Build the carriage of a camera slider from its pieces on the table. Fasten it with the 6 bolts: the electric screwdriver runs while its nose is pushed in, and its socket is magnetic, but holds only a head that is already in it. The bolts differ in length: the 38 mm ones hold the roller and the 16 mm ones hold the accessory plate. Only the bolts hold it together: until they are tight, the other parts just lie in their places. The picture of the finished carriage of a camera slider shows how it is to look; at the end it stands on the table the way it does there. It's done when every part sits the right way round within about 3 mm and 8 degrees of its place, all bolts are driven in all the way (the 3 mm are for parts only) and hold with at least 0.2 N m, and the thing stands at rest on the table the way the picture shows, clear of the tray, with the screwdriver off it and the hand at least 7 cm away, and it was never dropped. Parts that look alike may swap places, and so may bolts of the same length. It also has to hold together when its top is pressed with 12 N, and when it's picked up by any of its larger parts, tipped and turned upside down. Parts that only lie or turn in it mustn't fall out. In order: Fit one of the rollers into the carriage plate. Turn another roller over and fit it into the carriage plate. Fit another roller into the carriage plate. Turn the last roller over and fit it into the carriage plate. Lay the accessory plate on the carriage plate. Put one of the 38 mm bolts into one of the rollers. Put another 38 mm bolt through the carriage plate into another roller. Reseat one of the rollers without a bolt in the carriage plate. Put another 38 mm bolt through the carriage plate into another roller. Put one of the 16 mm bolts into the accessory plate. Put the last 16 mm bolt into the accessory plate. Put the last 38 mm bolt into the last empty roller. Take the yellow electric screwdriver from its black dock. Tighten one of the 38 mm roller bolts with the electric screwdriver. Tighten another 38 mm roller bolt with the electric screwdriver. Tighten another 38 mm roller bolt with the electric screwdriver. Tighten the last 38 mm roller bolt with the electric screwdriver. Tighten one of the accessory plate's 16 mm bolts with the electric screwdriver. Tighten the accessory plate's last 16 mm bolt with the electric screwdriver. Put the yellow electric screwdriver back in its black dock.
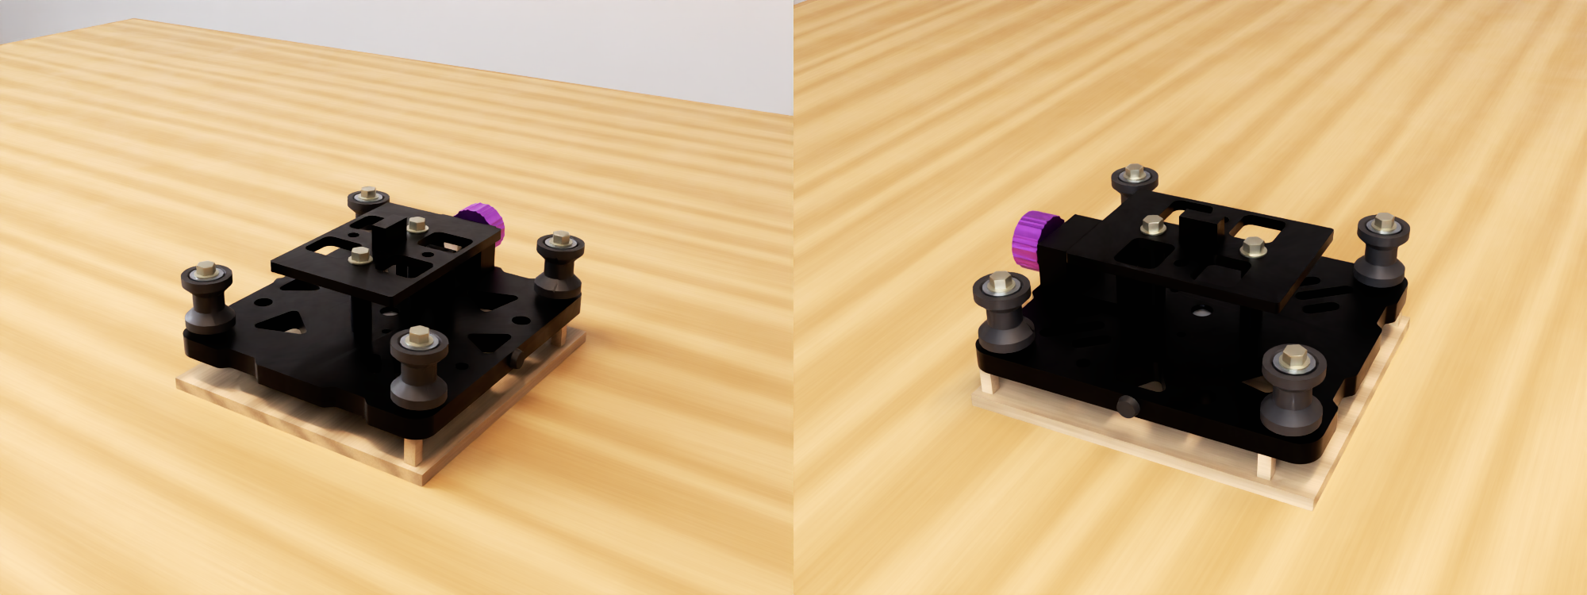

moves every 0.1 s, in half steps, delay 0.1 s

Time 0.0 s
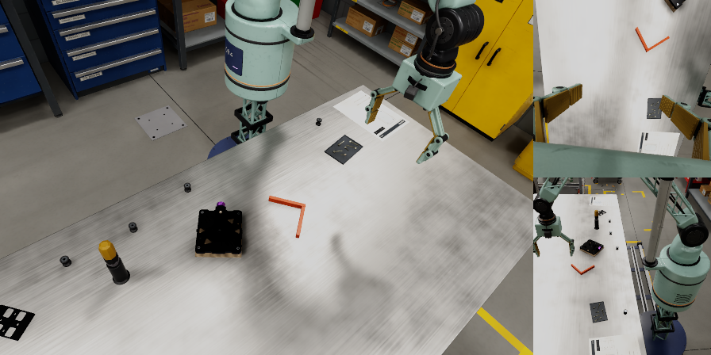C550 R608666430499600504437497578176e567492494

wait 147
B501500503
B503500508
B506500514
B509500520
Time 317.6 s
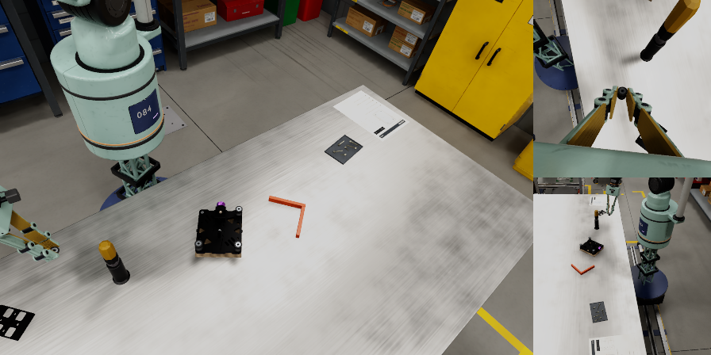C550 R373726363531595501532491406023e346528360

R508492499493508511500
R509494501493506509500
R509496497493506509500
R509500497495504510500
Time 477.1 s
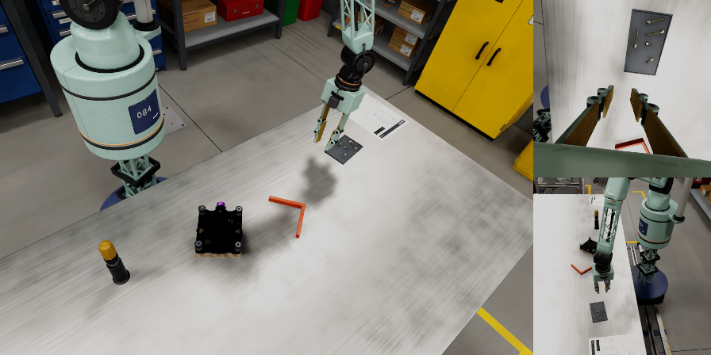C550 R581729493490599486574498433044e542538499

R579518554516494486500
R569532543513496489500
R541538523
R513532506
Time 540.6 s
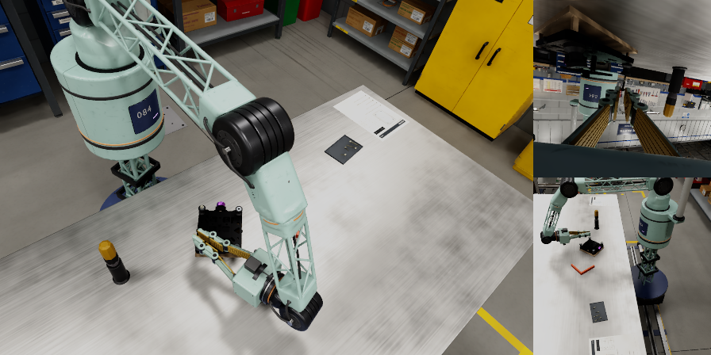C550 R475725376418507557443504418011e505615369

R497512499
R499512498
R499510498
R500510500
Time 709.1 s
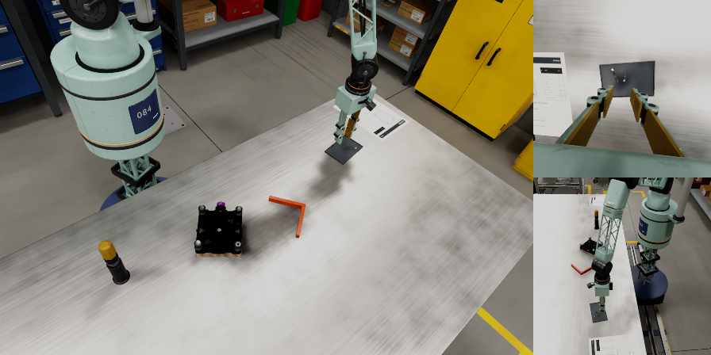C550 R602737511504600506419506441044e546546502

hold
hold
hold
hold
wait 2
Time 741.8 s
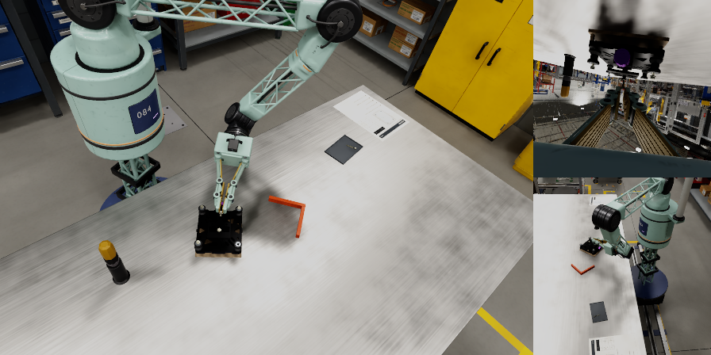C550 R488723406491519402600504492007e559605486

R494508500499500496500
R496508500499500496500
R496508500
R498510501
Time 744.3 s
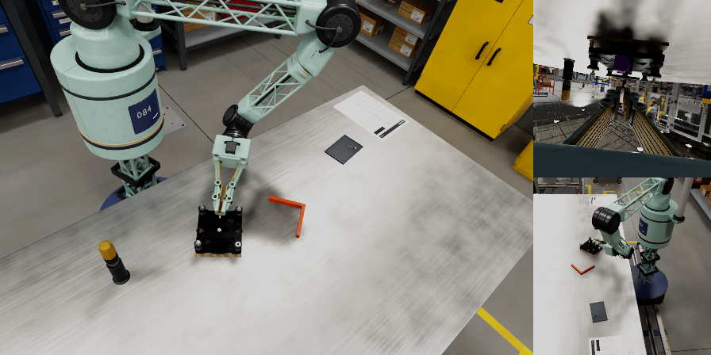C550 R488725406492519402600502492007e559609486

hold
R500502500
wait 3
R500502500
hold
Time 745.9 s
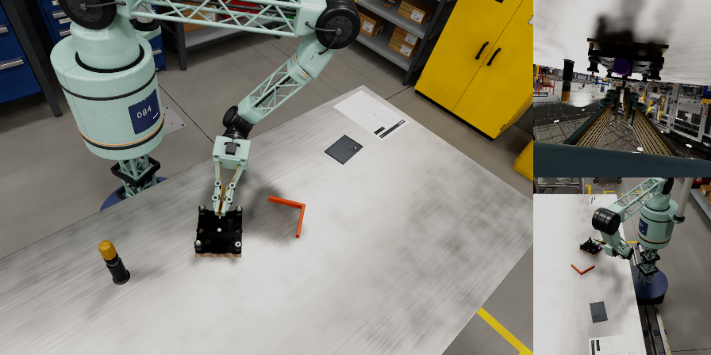C550 R488726406492519402600502492007e559610486

R500502500
hold
R502502499
hold
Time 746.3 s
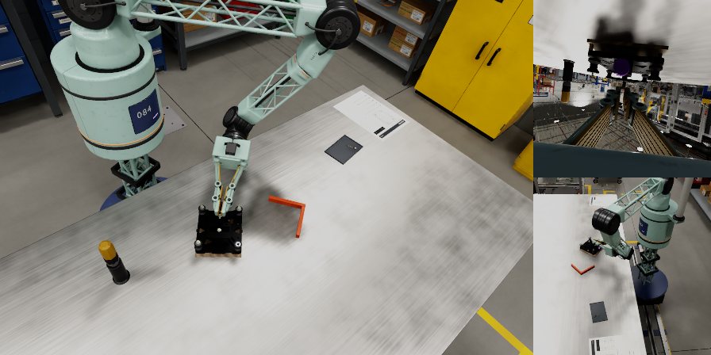C550 R488727406492519402600502492007e559611486

R500502500
hold
R500502500
hold
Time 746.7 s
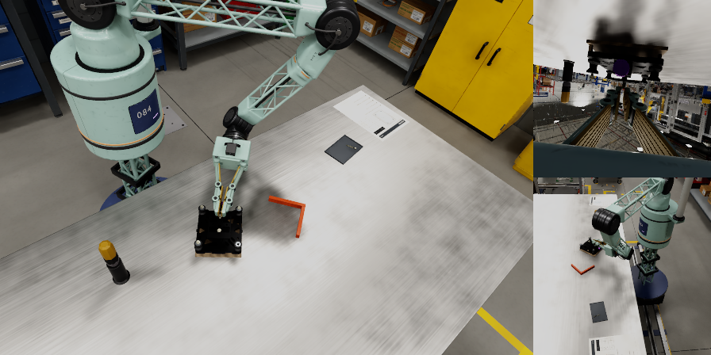C550 R488727406492519402600502492007e559611486

R502502499
R500502500
R500504500
hold
R498504501
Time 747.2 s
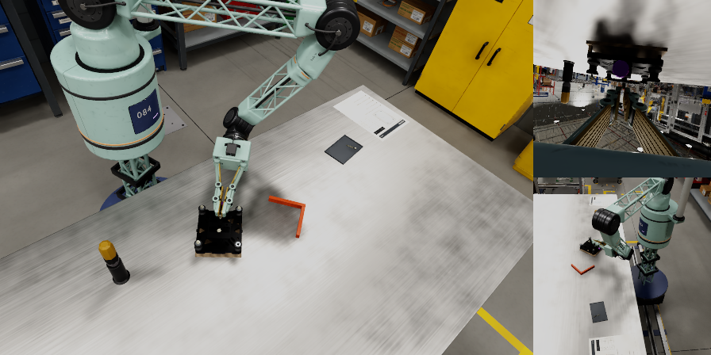C550 R488728406492519402600502492007e559611486

hold
hold
hold
hold
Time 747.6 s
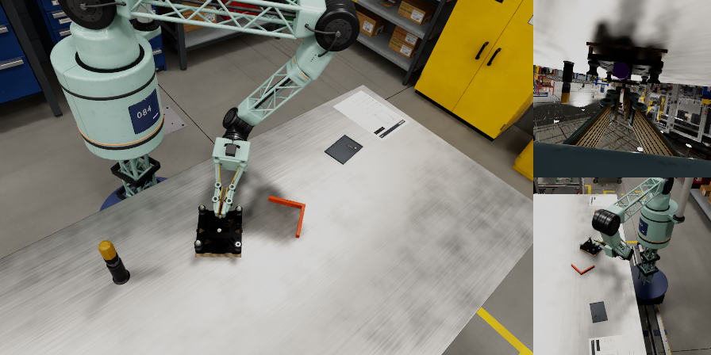C550 R488728406492519402600502492007e559612486

hold
hold
hold
R500500500500500500515
R500500500500500500512
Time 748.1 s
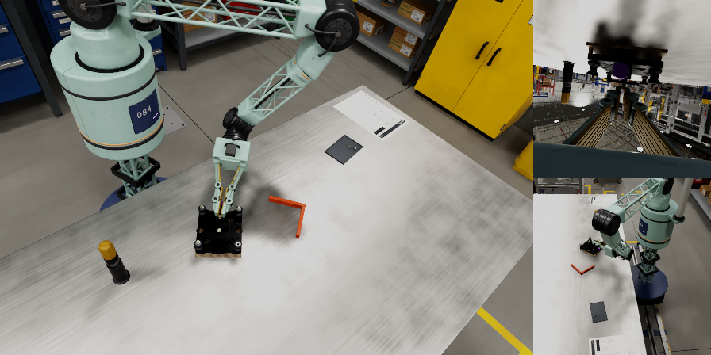C550 R488728406492519402600502492007e559612486

hold
hold
hold
R502494506
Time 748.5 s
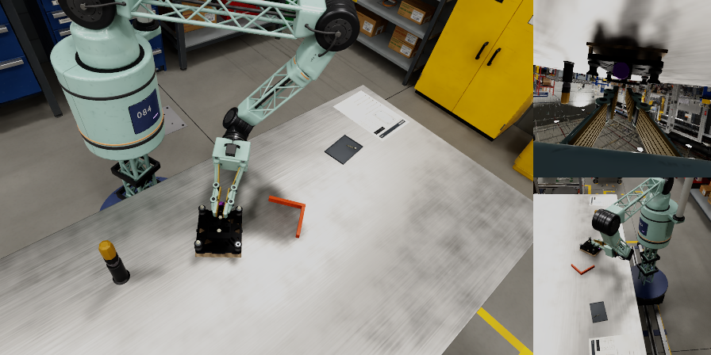C550 R488728406492519402600502492020e559612486

R502488512
R502480523
R501478527
R500484523
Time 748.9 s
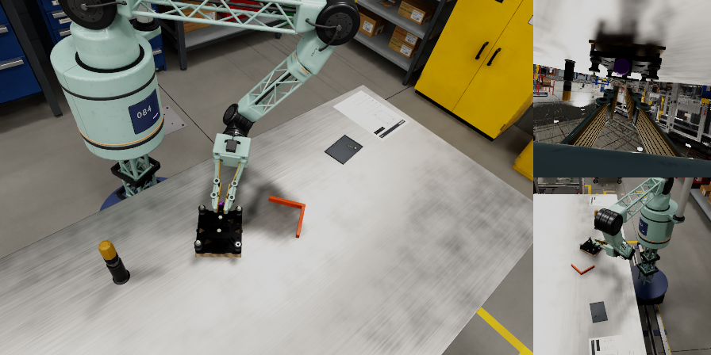C550 R488725409493519402600501493020e559610490

R500494511
hold
hold
hold
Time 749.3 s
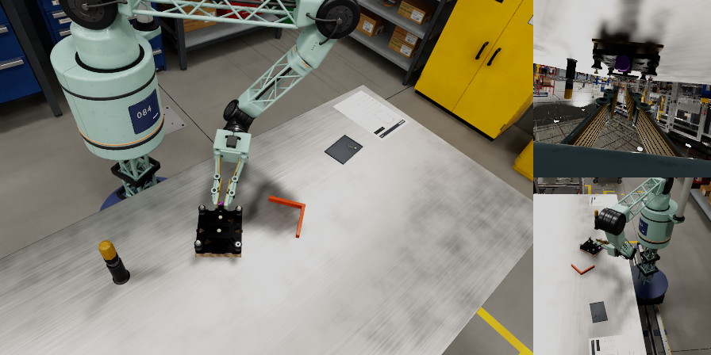C550 R488724411492519402600502492020e559608495

hold
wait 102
R500496500
R503484501
R511474507502500499525
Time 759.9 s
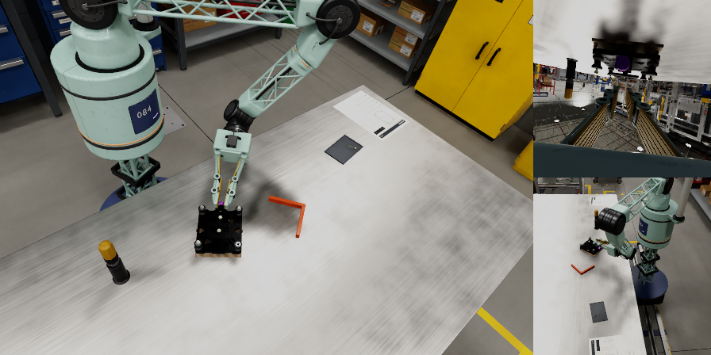C550 R488723411492519402600502492020e559607495

R537474527506498500500
R566482546511498500500
R584494561515498501500
R587504564520500501500
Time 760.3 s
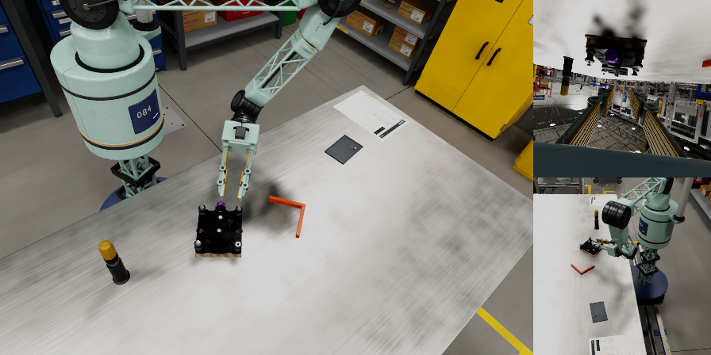C550 R497719418494524403600502494045e558595501

R589512563525502504500
R590514561528502507500
R590512559532500507500
R589510563535500508500
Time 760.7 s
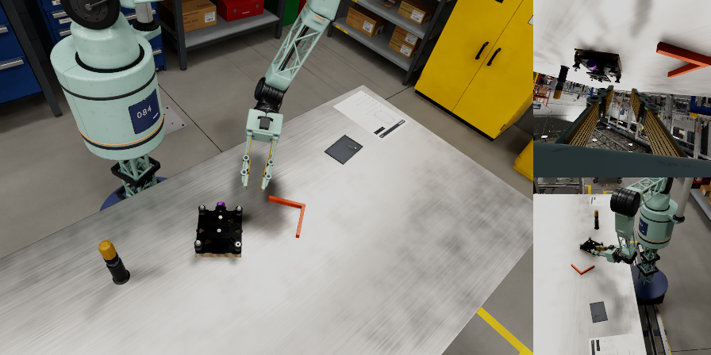C550 R516721430491538408600507494045e555576510

R587510564538498510500
R586510560540496511500
R583508557542494510500
R582506555542492510500
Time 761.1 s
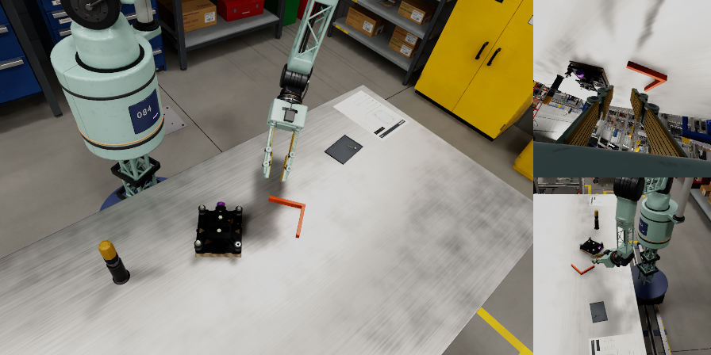C550 R533723442488558419599516497045e549558511

R580508556540490511500
R579508554540486511500
R579506552540484511500
R579504548539482509500
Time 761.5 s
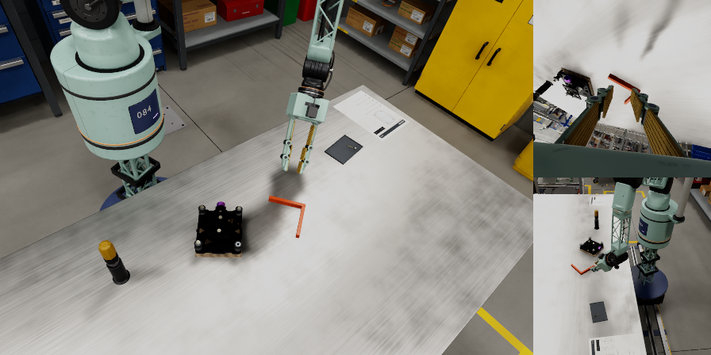C550 R549724454488575435596524510045e545545507

R578504550537480508500
R576504551535478508500
R576506551534476507500
R579508548534476505500
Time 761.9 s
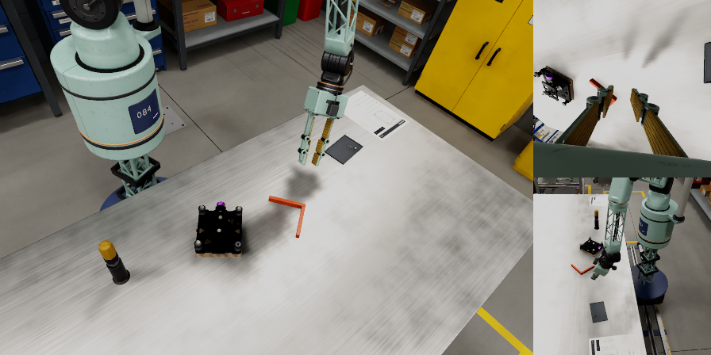C550 R565725464489587452591528529045e542539502

R577508548531474503500
R578510550531472503500
R577512548529470502500
R581510547528470500500
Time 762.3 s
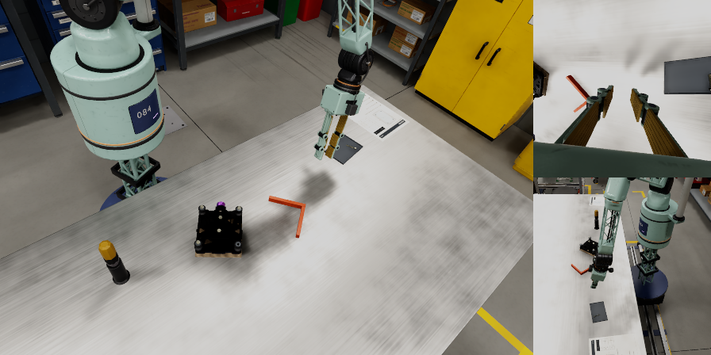C550 R580727475492594468583524551045e542538499

R582508549527470499500
R585506552527470499500
R588506555526468497500
R594508559525468493500
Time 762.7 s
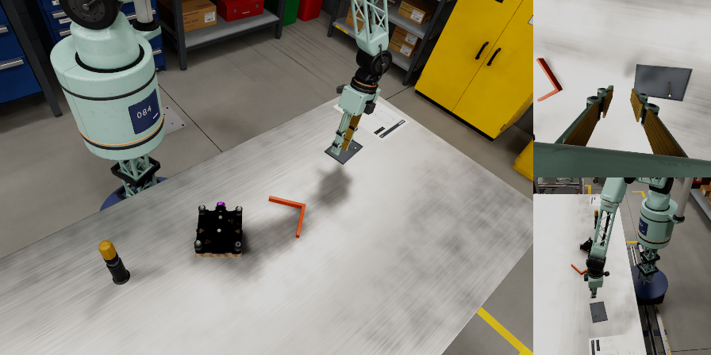C550 R597728486495598483569516571045e544542498

R595510561523470492500
R590514561521472492500
R581518558518474491500
R565528551516478490500
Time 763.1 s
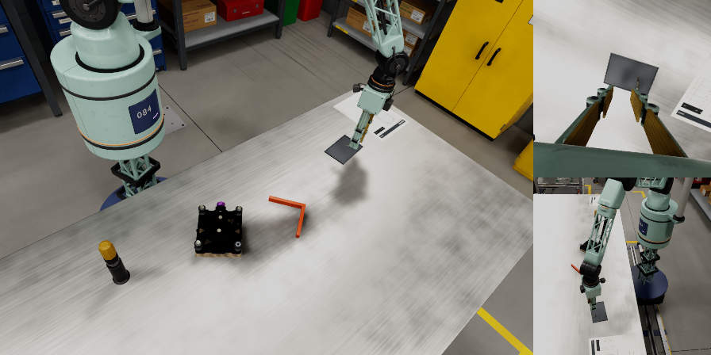C550 R616730498499600495553504585045e547549499

R540534532512488491500
R514536514
R501522502
hold
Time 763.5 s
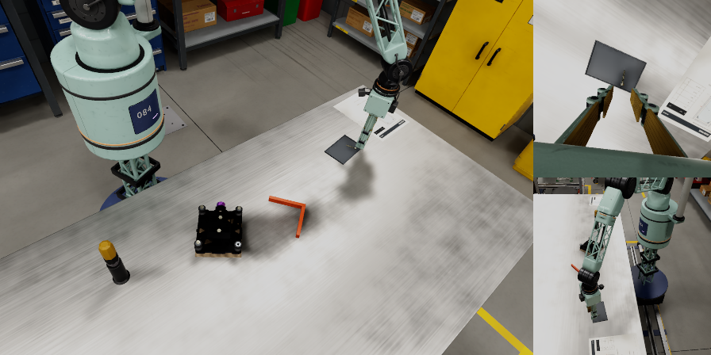C550 R623736504502600501546498589045e550557500

hold
hold
hold
hold
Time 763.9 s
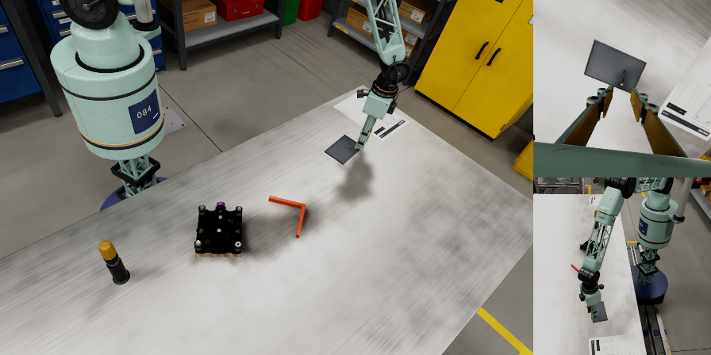C550 R623736504503600502546497589045e550557499

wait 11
R500500500500500500471
R498504501
R498508501
R497512499
R497512499500502500500
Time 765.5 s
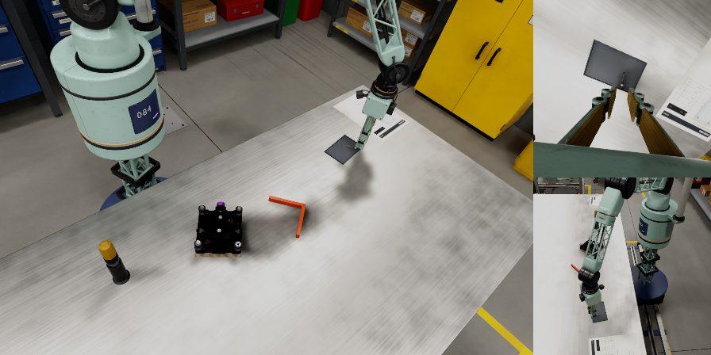C550 R622737504503600502546497589022e551558499

R497510499
R499510498500502500500
R499510498
R499512498
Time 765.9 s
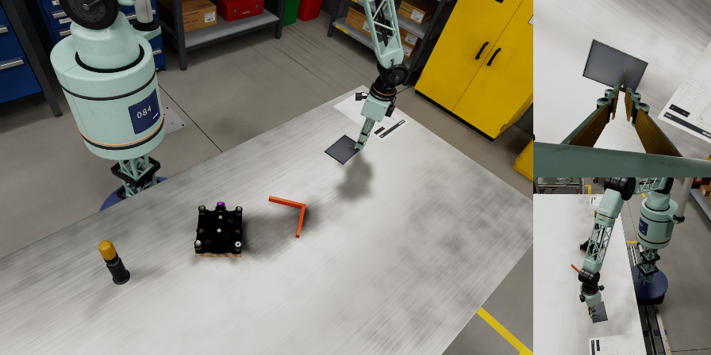C550 R622740504503600502547497588016e551559499

R498510501
R500500500
hold
hold
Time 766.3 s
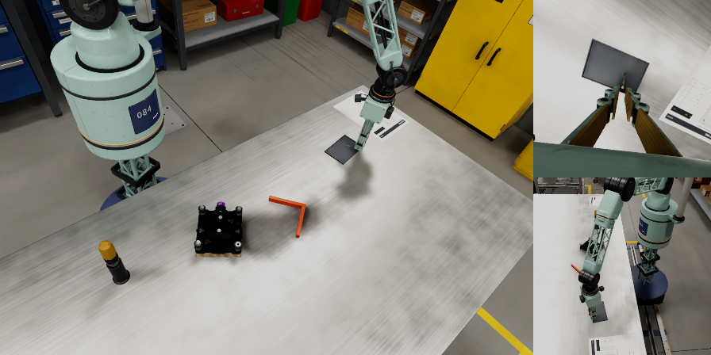C550 R622741504503600502547497588016e551561499

R500500500
hold
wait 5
R500486500
R500468500
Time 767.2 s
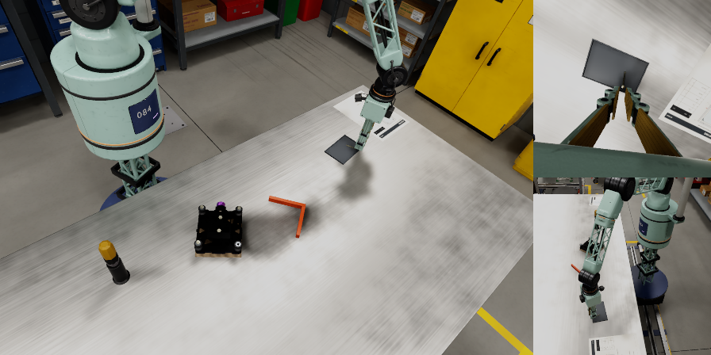C550 R622740504503600502547497588016e551560499

R499456498
R497458499
R497474499
hold
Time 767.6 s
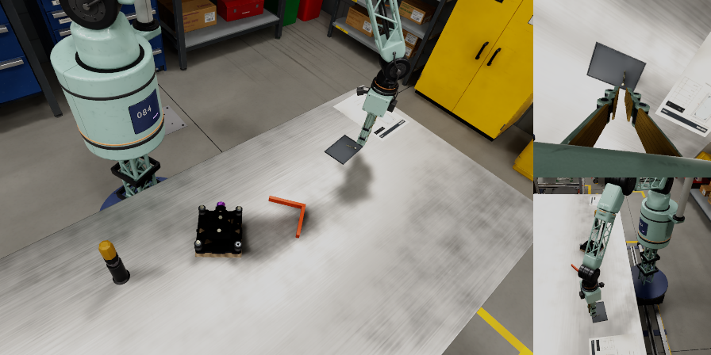C550 R622732504504600502547497588016e549554499

R500502500
hold
hold
hold
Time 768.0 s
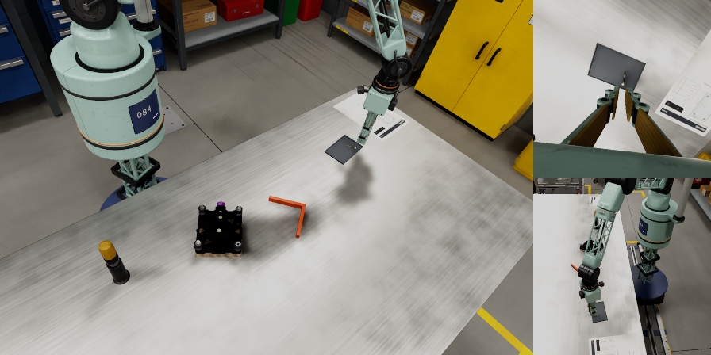C550 R622732504503600502547497588016e549553499

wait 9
R500496500
R499484503
R492476507500506500540
R468476516500518500540
R447484524500528500540
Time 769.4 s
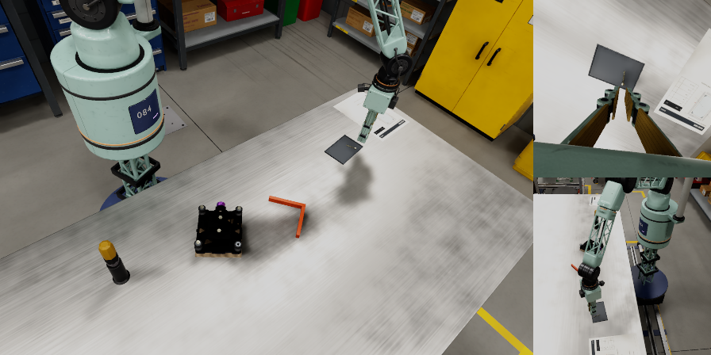C550 R621729504503600502549497587018e548551499

R433494531500536500540
R433506531500538500540
R434520529501536502540
R444530523500528504535
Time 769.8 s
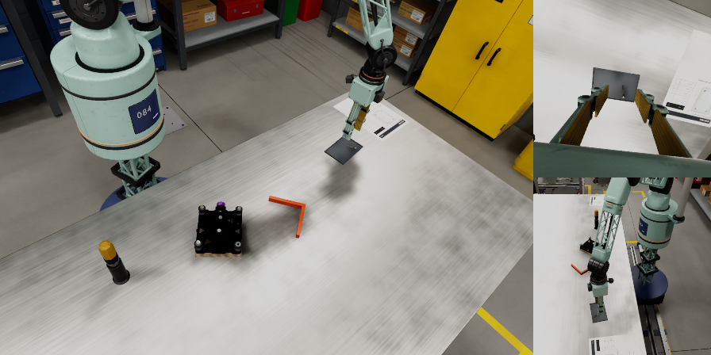C550 R609728510506600501568496573076e544543504

R468534512500516504500
R489532504
R499520498
hold
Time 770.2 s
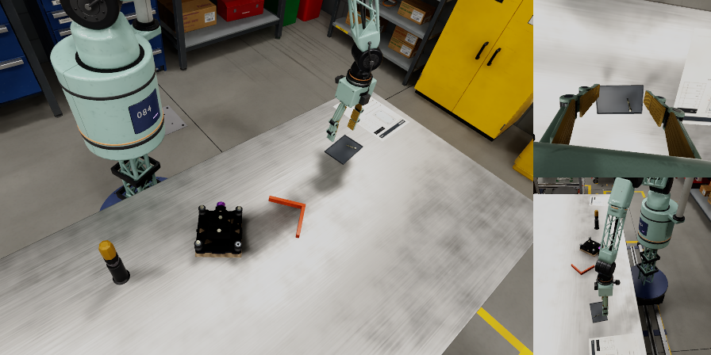C550 R601734512505600500577497564110e545545507

hold
hold
hold
hold
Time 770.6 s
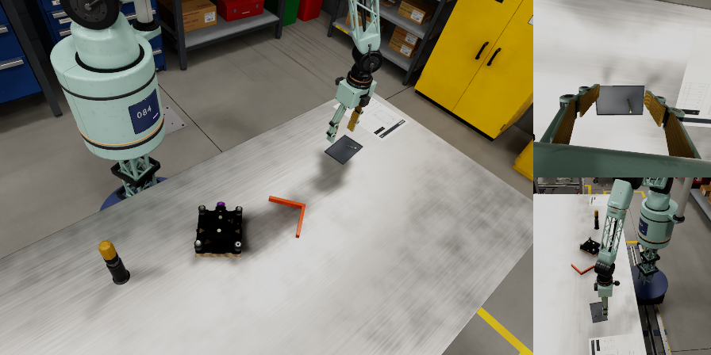C550 R601735512504600500577497564110e545546507

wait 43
R500494500
R502482499
R515474494500494500460
R541478483500482500460
R561490474500472500460
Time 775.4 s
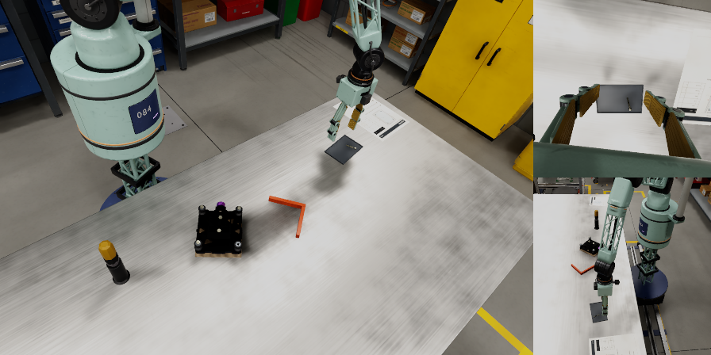C550 R602732512504600500576497565110e544544506

R564500472501466502460
R562506473500464500463
R562516473499466498500
R553528476501474497500
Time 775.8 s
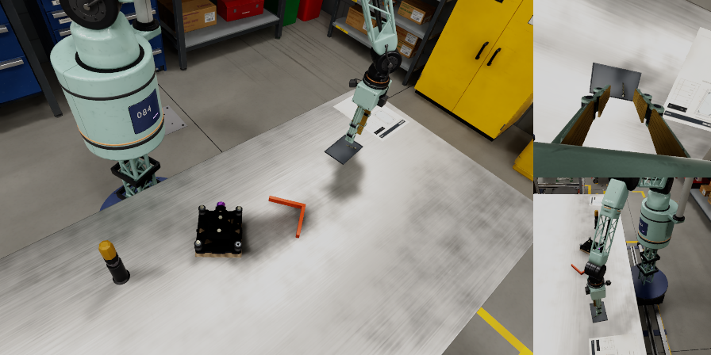C550 R615731507503600501559498580052e547549502

R529534487501486497500
R507530495
hold
R498504501
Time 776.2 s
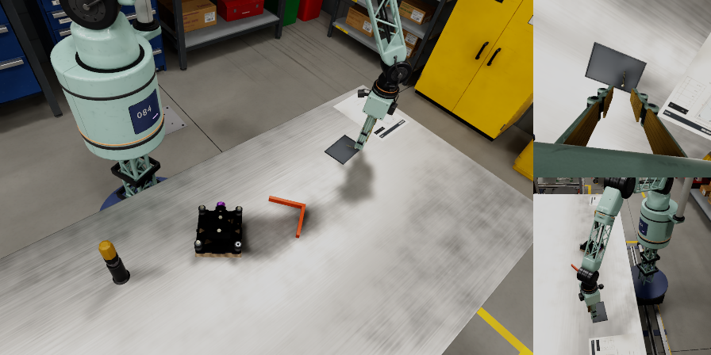C550 R622737504502600502549497587044e551558499

R500500500
hold
hold
hold
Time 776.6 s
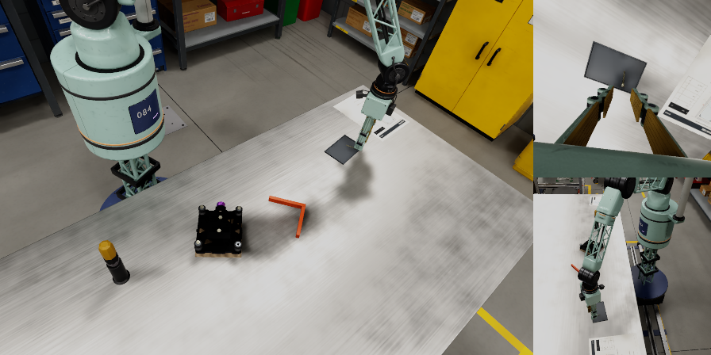C550 R622737504503600502549497587044e550558499

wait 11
R500502500500500500471
R500506500
R500510500
R500510500
R500508500
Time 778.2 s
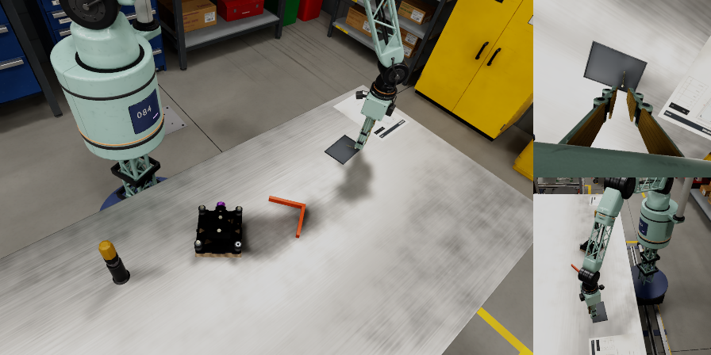C550 R622738504503600502549497587018e551558499

R499508498
R497510499
R500510500
R501508502
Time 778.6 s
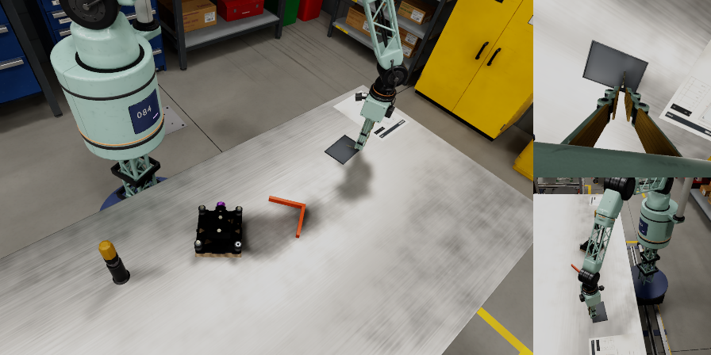C550 R622740504503600502549497587015e551560499

R501508502
R500510500
R501512502
R501512502
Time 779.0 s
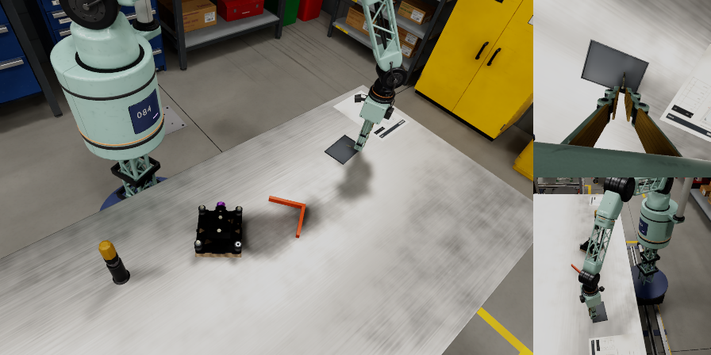C550 R622742504503600502549497587015e552561499

R499510503
R498510501
R500508500
R500508500
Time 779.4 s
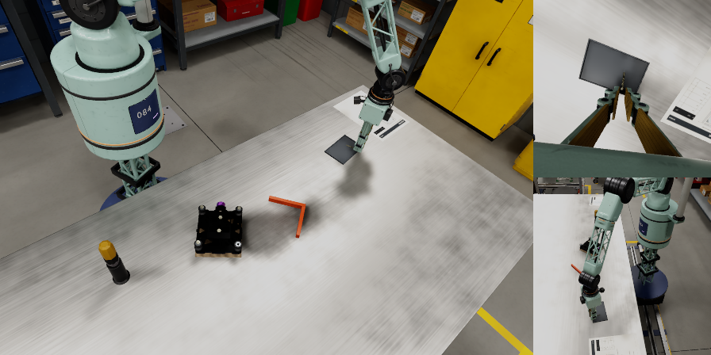C550 R622744504503600502549497587015e552563499

R500506500
R500506500
R500510500
R500500500
hold
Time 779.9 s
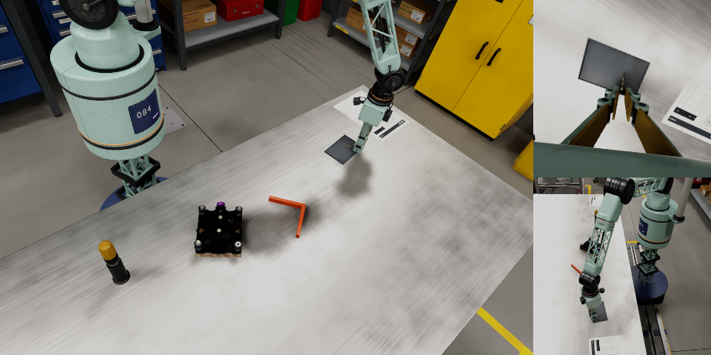C550 R622745504503600502549497587015e552564499

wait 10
R500502500
R500502500500500500485
hold
hold
hold
hold
hold
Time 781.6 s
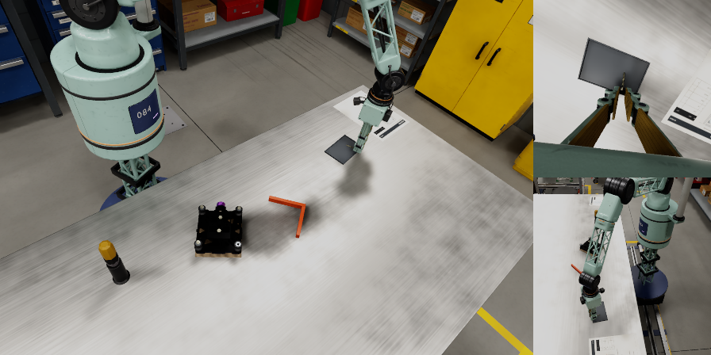C550 R622745504503600502549497587015e552564499

hold
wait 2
R499492498
R499480498
R500464500
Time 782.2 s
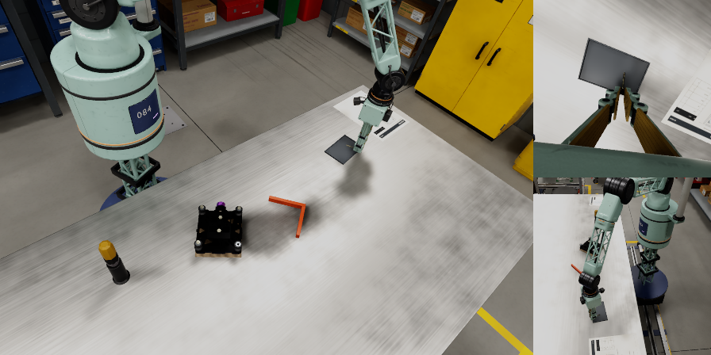C550 R622745504503600502549497587011e552563499

R501458502
R501468502
hold
hold
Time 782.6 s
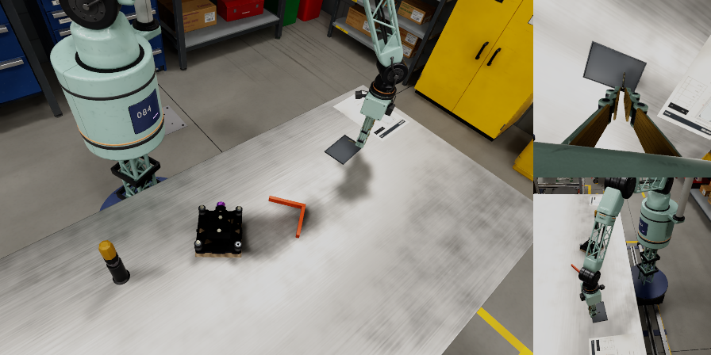C550 R622737504504600502549496587011e550557499

hold
hold
hold
R500500500
hold
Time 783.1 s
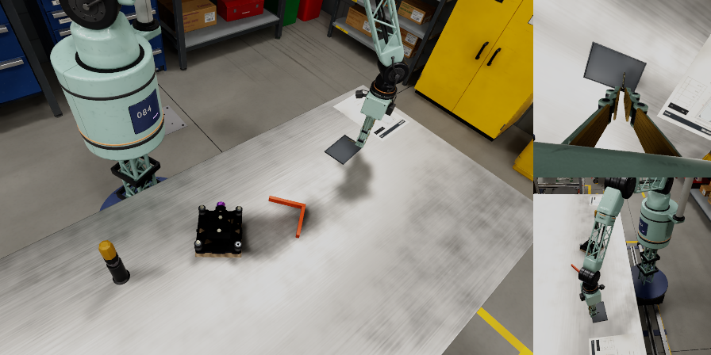C550 R622737504503600502549497587011e550558499

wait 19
R500498500
R497486499
R493472492498500501500
R473468474495508504500
R452474450492518507500
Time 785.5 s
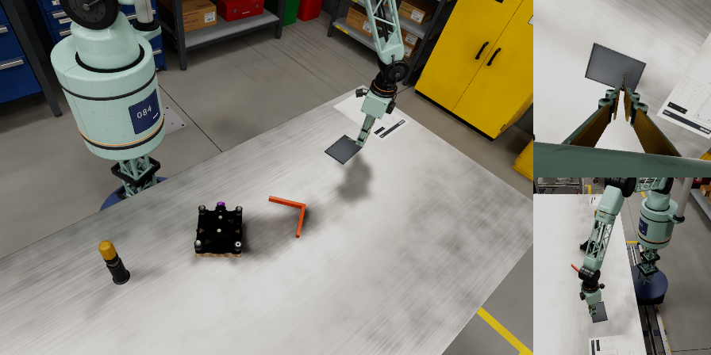C550 R621735504504600501549497587011e550555499

R435482432489526510500
R425484423486528514500
R422488422482530515500
R424492419478532515500
